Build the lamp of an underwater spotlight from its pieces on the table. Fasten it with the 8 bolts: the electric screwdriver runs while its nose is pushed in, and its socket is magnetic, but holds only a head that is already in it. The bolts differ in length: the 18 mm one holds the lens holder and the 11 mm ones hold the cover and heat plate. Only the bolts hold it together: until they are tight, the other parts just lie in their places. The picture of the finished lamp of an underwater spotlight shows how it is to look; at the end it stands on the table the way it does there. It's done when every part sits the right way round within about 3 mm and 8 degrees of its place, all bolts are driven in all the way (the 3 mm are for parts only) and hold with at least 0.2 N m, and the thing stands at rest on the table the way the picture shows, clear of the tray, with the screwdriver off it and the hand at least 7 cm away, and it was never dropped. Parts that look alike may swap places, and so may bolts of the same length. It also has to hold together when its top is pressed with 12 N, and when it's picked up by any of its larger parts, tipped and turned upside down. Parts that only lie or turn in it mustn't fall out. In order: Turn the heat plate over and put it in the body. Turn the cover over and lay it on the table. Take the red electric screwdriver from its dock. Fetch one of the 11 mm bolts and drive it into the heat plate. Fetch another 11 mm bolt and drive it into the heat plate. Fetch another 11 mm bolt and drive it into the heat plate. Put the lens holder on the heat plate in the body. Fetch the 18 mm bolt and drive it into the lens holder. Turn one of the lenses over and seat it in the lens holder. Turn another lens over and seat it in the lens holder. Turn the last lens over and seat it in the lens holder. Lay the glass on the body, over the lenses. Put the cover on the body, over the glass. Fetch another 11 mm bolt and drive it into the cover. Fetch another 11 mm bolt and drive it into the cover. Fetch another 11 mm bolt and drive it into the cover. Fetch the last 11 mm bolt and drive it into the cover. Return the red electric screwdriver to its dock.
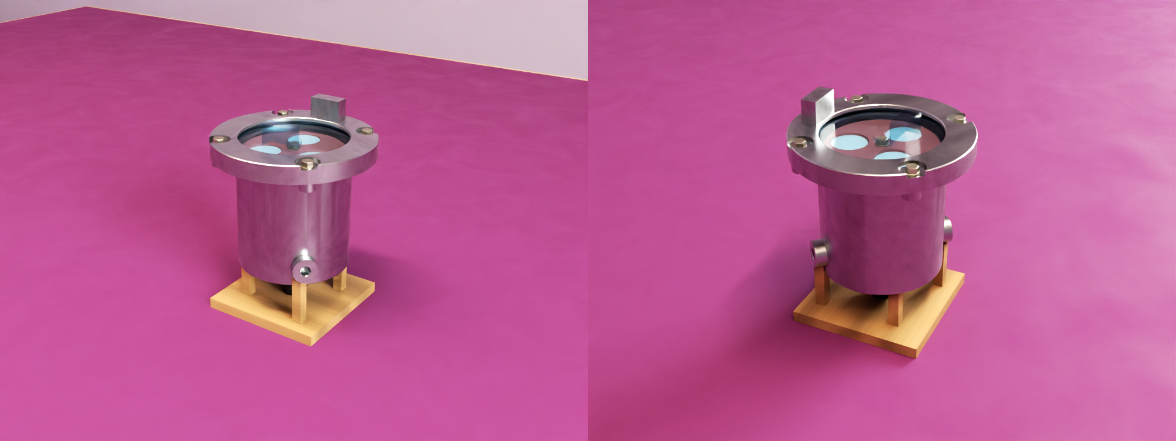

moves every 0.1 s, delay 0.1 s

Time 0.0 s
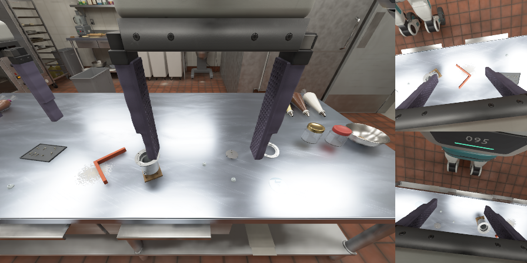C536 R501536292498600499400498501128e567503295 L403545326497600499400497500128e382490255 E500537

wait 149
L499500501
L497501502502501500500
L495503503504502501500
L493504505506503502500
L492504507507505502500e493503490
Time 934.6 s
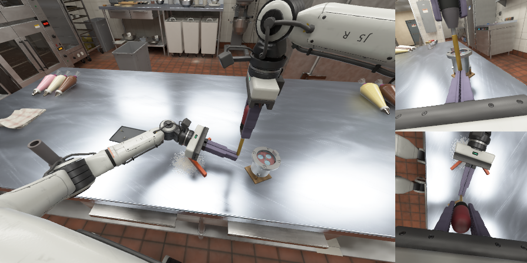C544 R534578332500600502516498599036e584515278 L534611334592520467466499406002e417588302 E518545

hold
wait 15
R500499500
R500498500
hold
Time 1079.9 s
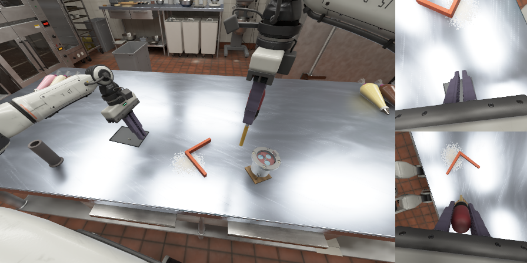C544 R533564332500600502548499588036e582514278 L438617364524596490464499407008e386554303 E518545

L459507513506501517500
L467508510505501514500
L475509507503500510500
L486510504502500506500
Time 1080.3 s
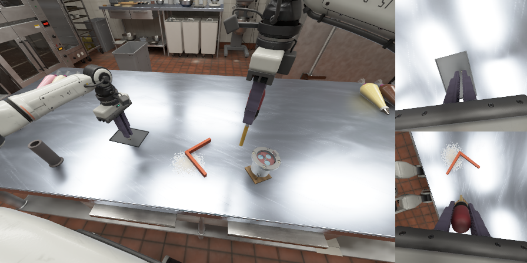C544 R533564332500600502548499588036e582514278 L422620370502600497464498407008e385552302 E518545

L495510501
L499506500
hold
hold
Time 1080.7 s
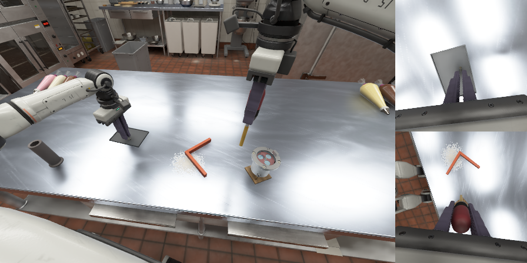C544 R533564332500600502548499588036e582514278 L419624370498600498464498407008e385553302 E518545

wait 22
L501501500
L501503499
L501505498500501500500
L500504499
L500504500
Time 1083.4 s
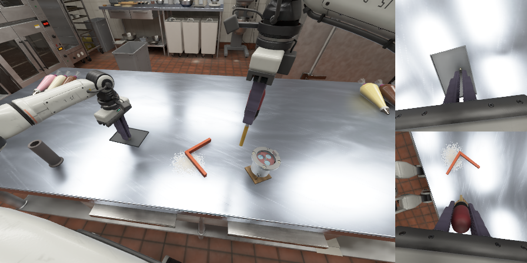C544 R533564332500600502548499588036e582514278 L419625370498600499463498407008e385553302 E518545

L500504500
L500503500
hold
L500501500500500500492
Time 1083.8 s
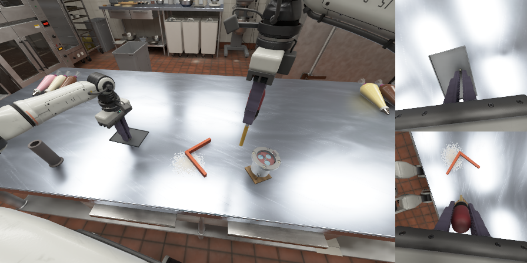C544 R533564332500600502548499588036e582514278 L419626370498600498463498407008e386554302 E518545

hold
hold
hold
hold
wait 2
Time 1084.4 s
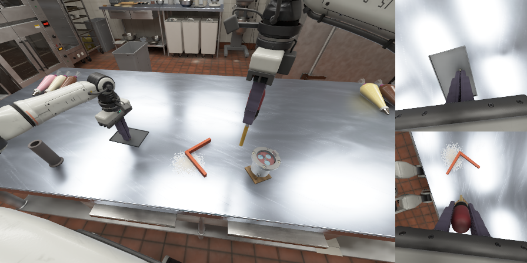C544 R533564332500600502548499588036e582514278 L419626370498600498463498407002e385554302 E518545

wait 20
L500500500
L500495500
L501488499499500499500
L512485496498500495500
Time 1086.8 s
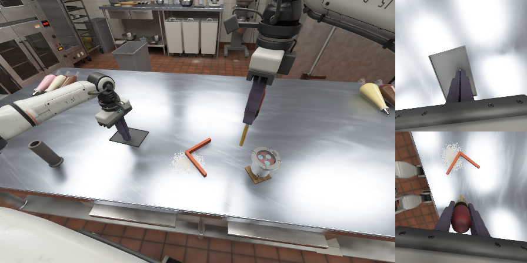C544 R533564332500600502548499588036e582514278 L419626370498600498463498407002e385554302 E518545

L525486492496500490500
L537488488495499484500
L545490486493499480500
L549493484492499478500e501503500
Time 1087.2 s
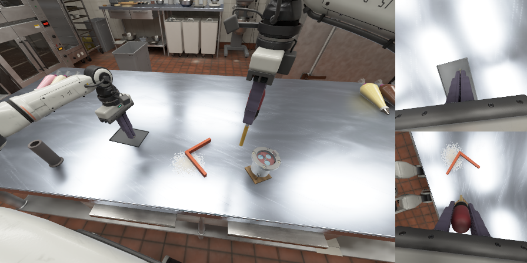C544 R533564332500600502548499588036e582514278 L430619367513599493463499407002e385553302 E518545

L553493483492499478500
L554492483493499478500
L554493484493499478500
L553494484492499478500
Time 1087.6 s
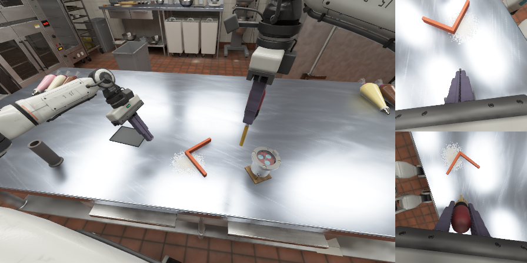C544 R533564332500600502548499588036e582514278 L453616359544588482464499407002e387556302 E518545

L552494484492499479500
L551493484493499480500
L550493484493499481500
L550494484494499482500
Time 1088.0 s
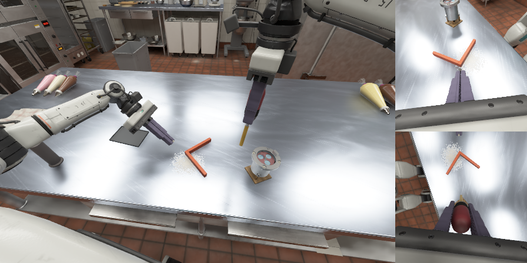C544 R533564332500600502548499588036e582514278 L476613352569567474465500406002e390563303 E518545

L551494485494499483500
L551494484494499484500
L550495484495499485500
L548497483495500487500
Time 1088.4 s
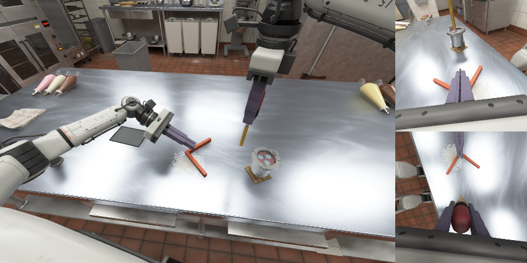C544 R533564332500600502548499588036e582514278 L499610345584544469466499406002e397573302 E518545

L546499483495500488500
L543501485496499490500
L538502488497499492500
L531502491499500495500
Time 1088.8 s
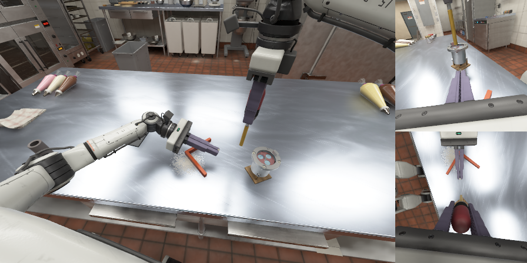C544 R533564332500600502548499588036e582514278 L519610337591526467466499406002e408583302 E518545

L524502493500500497500
L518503495
L512504496
L508503498
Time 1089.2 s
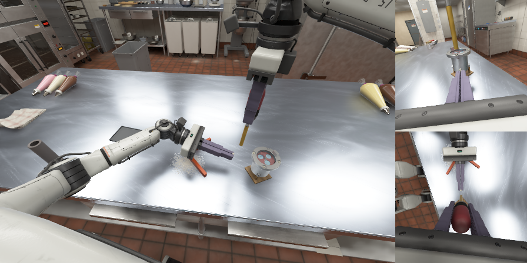C544 R533564332500600502548499588036e582514278 L531611334592520466466499406002e415587301 E518545

L506501499
L504500499
hold
hold
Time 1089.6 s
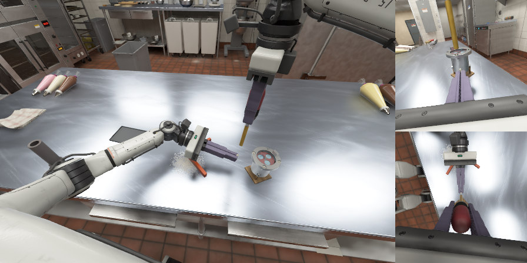C544 R533564332500600502548499588036e582514278 L534612333592520467466499406002e417588302 E518545

hold
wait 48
R500501500
R500506499
R500513499
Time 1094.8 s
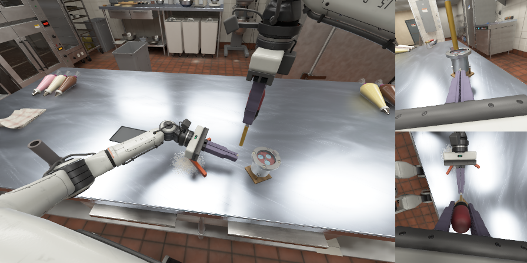C544 R533565332500600502548499588036e582514278 L534612333592520467466499406002e417588302 E518545

R500521500
R500525501
R500521500
R501513499
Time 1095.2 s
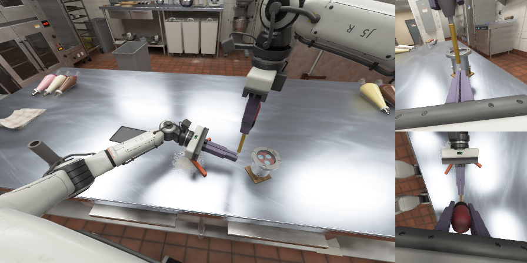C544 R534575332500600502548499588036e584518279 L534612333592520467466499406002e417588302 E518545

R500507499
R500503500
R500502500
R500501500
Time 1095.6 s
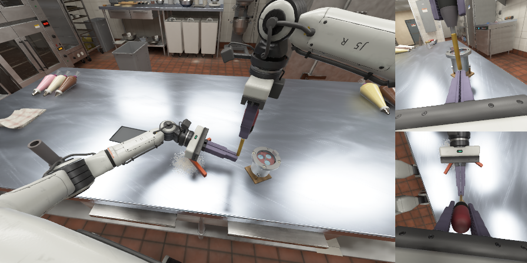C544 R533578332499600502548499588036e585521279 L534612333592520467466499406002e417588302 E518545

hold
R500500500
hold
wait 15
R500500500500496500500
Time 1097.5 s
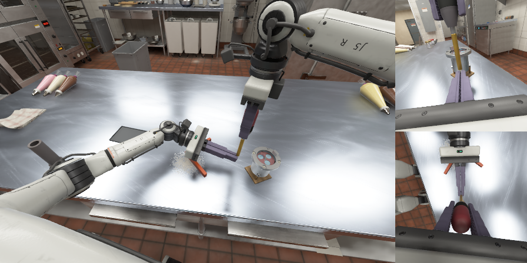C544 R533578332499600502548499588036e585521279 L534612333592521467466499406002e417588302 E518545

R500500500500487500500
R499501500500480500500
R499501500500477500500e500499500
R500499500500482500500
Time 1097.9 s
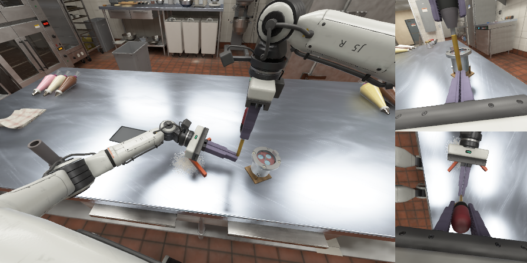C544 R534579332499600502527499596036e585521279 L534612333592521467466499406002e417588302 E518545

R500499500500491500500
hold
hold
hold
hold
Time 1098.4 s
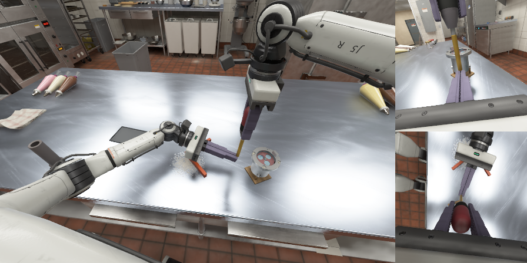C544 R534579332499600501515499599036e585521279 L534612333592520467466499406001e417588302 E518545

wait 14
R500498500
R500497500
hold
hold
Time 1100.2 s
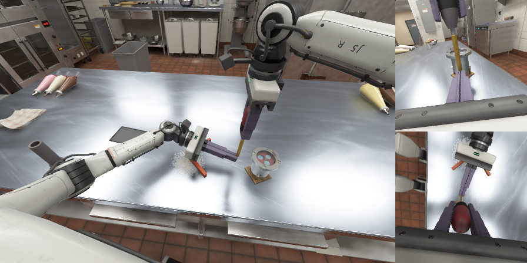C544 R534579332499600501515499599036e585521279 L534612333592520467466499406001e417588302 E518545

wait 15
L500500500500500500540
L500500500500500500540
L500500500500500500540
L500500500500500500540
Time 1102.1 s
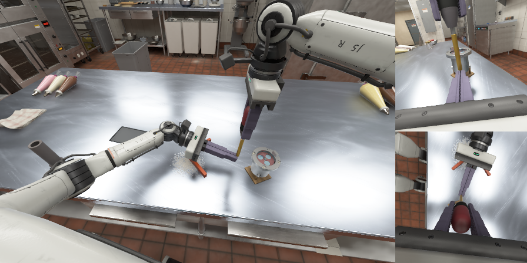C544 R534579332499600501515499599036e585521279 L534612333592520467466499406001e417588302 E518545

L500500500500500500540
L500500500500500500540
L500500500500500500532
hold
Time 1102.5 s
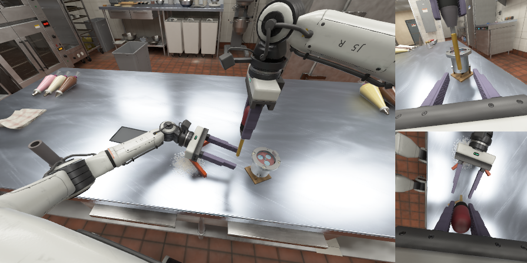C544 R534579332499600501515499599036e585521279 L534612333592520467466499406074e417588301 E518545

hold
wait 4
R500494499
R500487499
R501479500
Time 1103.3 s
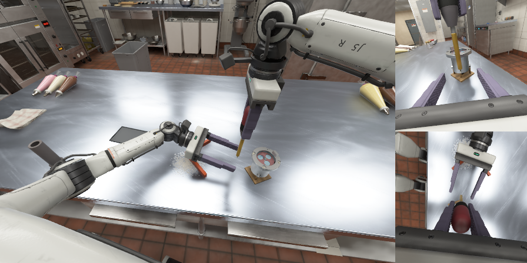C544 R534578332499600501515499599036e585521279 L534612333592520467466499406086e417588301 E518545

R501474500
R508478500 L505499498
R518488501 L512499495
R526496502 L519499494499500499500
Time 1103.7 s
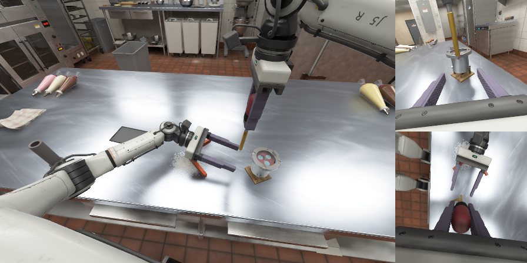C544 R535569332499600501515499599036e584516278 L534612333592520467466499406086e418588302 E518545

R530500503 L524499493
R532500503 L527499492500500499500
R532499503 L528500492500500498500
R529499503 L527501492
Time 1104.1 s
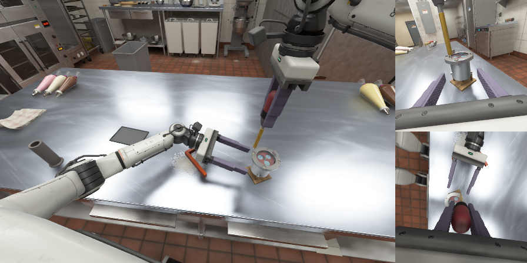C544 R548568333499600501515499599036e591517275 L544612330592518466466499406086e424590302 E518545

R525500502 L526502492
R517502501 L523503493
R508503501 L519503494
R501502501 L511502497
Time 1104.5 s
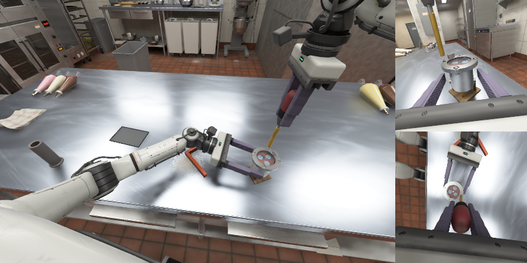C544 R559569334498600501515499599036e596518272 L556613326592517466466499406086e433591302 E518545

hold
hold
L500500499500500500460
L500500499499500500460
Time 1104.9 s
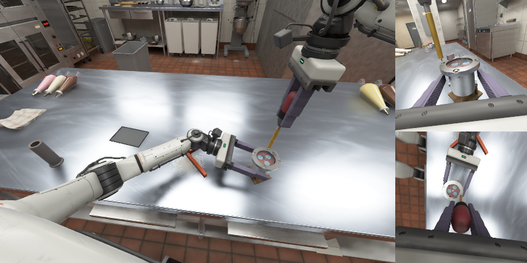C544 R559569334499600501515499599036e596518272 L559613326593517466466499406086e435592302 E518545

L500500500499500500460
hold
L500500500501500500460
L500500501501499500490
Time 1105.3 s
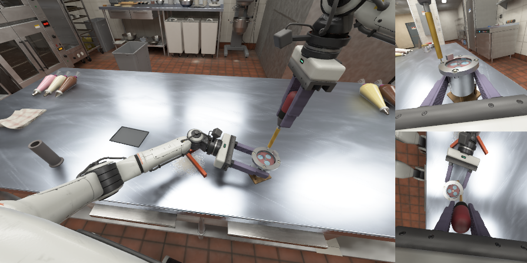C544 R559569334499600501515499599036e596518272 L559613325592517466466498406066e435592302 E518545

L500500501500499500490
L500500501500500500490
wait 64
R500500500
R500502500
R500502501
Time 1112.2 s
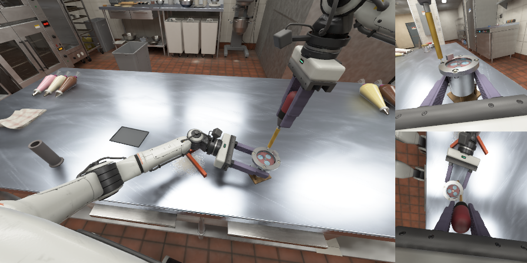C544 R559570334499600501515499599036e596518272 L559613325592517466466499406066e435592302 E518545

R500502501
R500501500
hold
hold
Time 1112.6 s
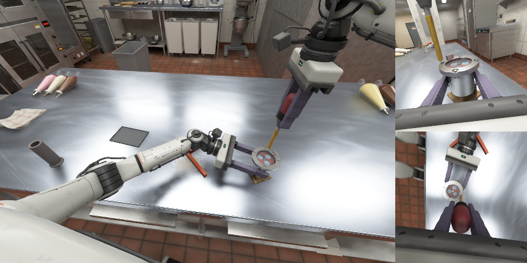C544 R559571334499600501515499599036e596519272 L559613325592517466466499406066e435592302 E518545

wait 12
R500502500
R500504500
R500506500
R500506500
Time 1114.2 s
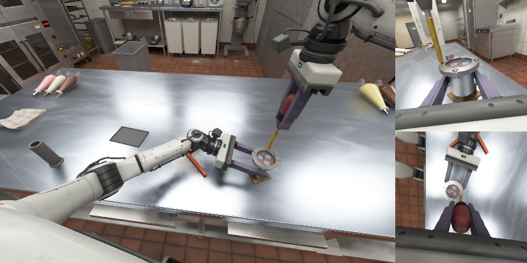C544 R559572334499600501515499599036e596520272 L559613325592517466466499406066e435592302 E518545

R500507500
hold
hold
R500505500
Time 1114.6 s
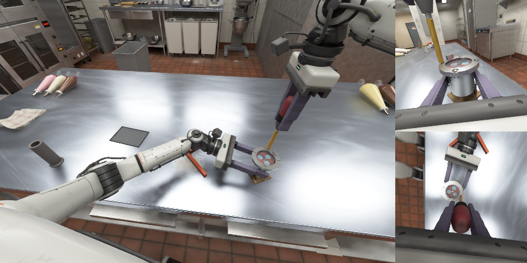C544 R559573334499600502515499599036e597520272 L559613325592517466466499406066e435592302 E518545

hold
R500506500
hold
hold
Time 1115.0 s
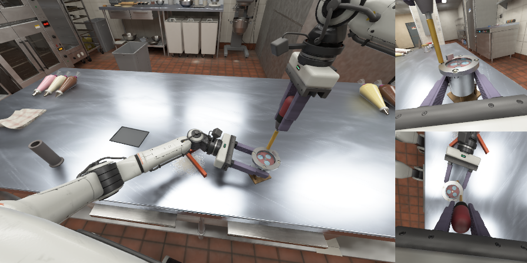C544 R559573334499600502515499599036e597520272 L559613325592517466466499406066e435592302 E518545

hold
hold
R501506500
hold
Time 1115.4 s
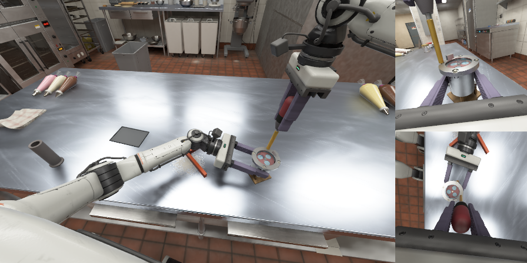C544 R559573334499600502515499599036e597520272 L559613325592517466466498406066e435592302 E518545

hold
R500505500
hold
hold
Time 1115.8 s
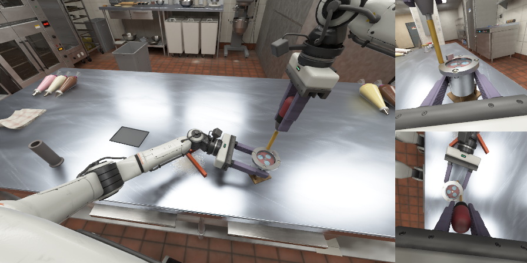C544 R559573334499600502515499599036e597521272 L559613325592517466466498406066e435592302 E518545

R500506500
hold
hold
hold
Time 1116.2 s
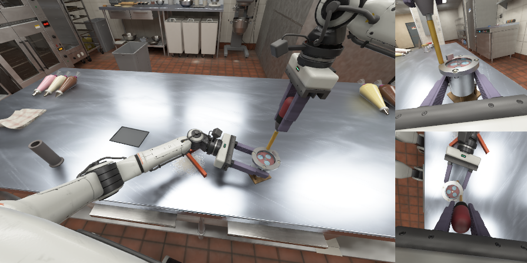C544 R559573334499600502515499599036e597521272 L559613325592517466466498406066e435592302 E518545

hold
hold
hold
hold
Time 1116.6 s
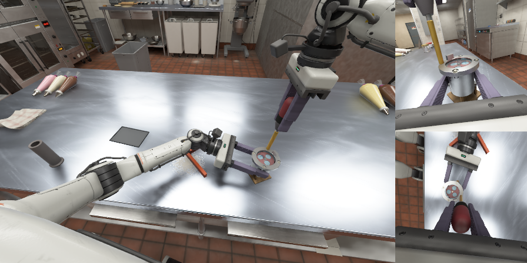C544 R559573334499600502515499599036e597521272 L559613325592517466466499406066e435592302 E518545

R501506500
hold
hold
hold
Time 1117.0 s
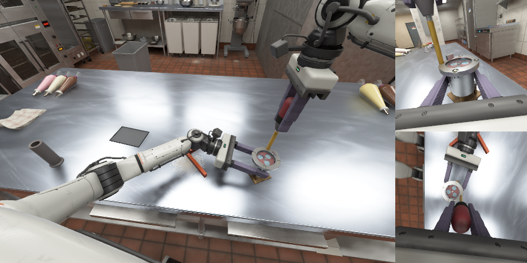C544 R559574334499600502515499599036e597521272 L559613325592517466466498406066e435592302 E518545

R500506500
hold
hold
hold
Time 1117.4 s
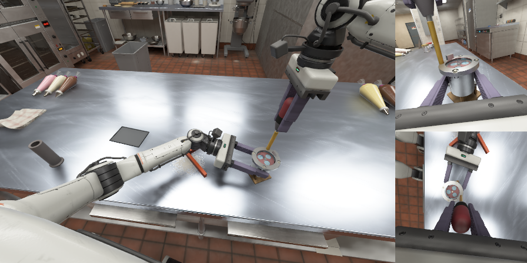C544 R559574334499600502515499599036e597521272 L559613325592517466466498406066e435592302 E518545

hold
R500506500
hold
R501506500500501500500
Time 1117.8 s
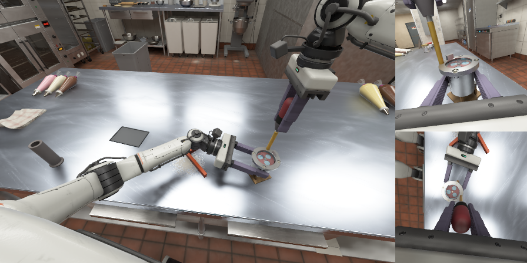C544 R559574334499600502514498599036e597521272 L559613325592517466466498406066e435592302 E518545

R501507500
hold
hold
hold
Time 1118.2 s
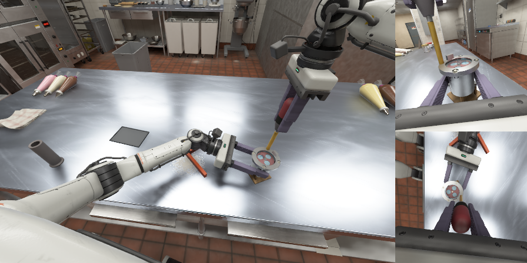C544 R559574334499600502515498599036e597521272 L559613325592517466466498406066e435592302 E518545

hold
R501506500
hold
hold
R500507500
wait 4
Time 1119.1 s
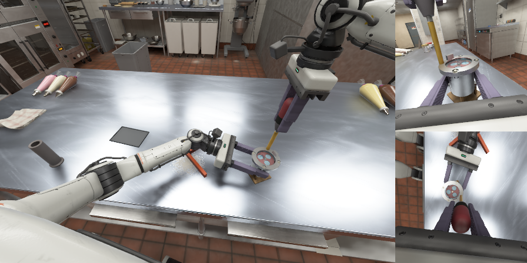C544 R559574334499600502515498599036e597521272 L559613325592517466466498406066e435592302 E518545

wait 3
R501506500
hold
R501507500
hold
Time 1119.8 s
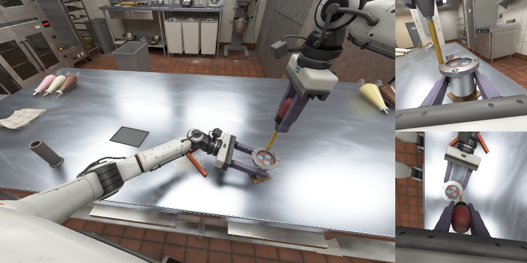C544 R559574334499600502515498599036e597521272 L559613325592517466466499406066e435592302 E518545

hold
hold
hold
hold
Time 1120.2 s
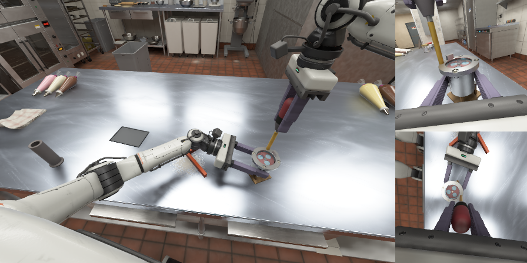C544 R559574334499600502515498599036e597521272 L559613325592517466466498406066e435592302 E518545

hold
hold
hold
hold
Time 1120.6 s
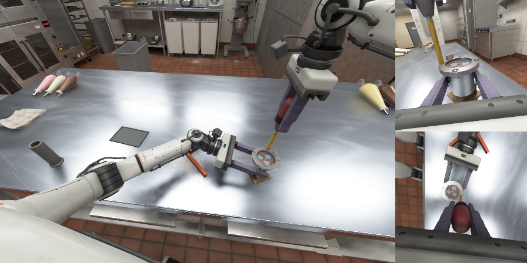C544 R559574334499600502515498599036e597521272 L559613325592517466466498406066e435592302 E518545

Re500525505
hold
hold
hold
